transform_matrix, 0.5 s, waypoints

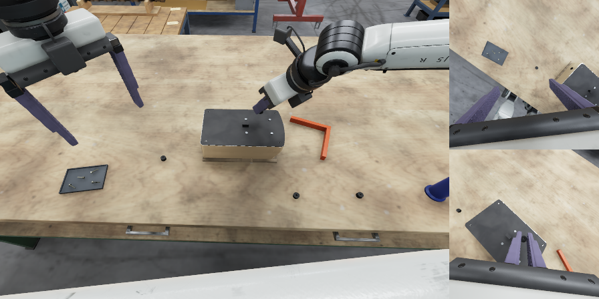R 547 -144 899, 46 25 -85, 50 -87 2, 15. L 441 199 998, 1 -1 -100, 64 -77 2, 128. Base. Head -5 55. Camera 142 -7 1284, 58 -5 -82, -9 -100 0
right matrix: 0.736 0.496 0.460 0.547 0.431 -0.868 0.246 -0.144 0.521 0.017 -0.853 0.899; gripper: 0.015
left matrix: 0.768 0.640 0.012 0.441 0.640 -0.768 -0.011 0.199 0.002 0.016 -1.000 0.998; gripper: 0.128
base: 0.000 0.000 0.000
head: -0.091 0.953

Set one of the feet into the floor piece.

right matrix: 0.778 0.315 0.543 0.577 0.260 -0.949 0.177 -0.200 0.572 0.003 -0.820 0.881; gripper: 0.010
left matrix: 0.768 0.640 0.012 0.441 0.640 -0.768 -0.010 0.199 0.003 0.016 -1.000 0.998
